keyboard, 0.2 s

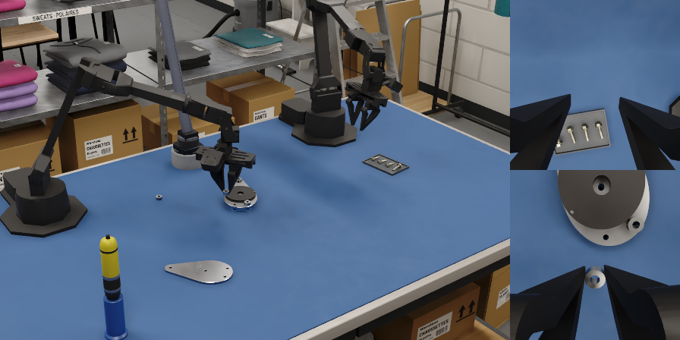R -65 945 1764, 1 100 0, 94 -1 -33, 15. L 303 874 2027, -16 98 -9, -48 0 88, 40. Camera 1016, 0 45 89, 100 -1 0

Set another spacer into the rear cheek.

R> d17 f15 w14 q2 x4
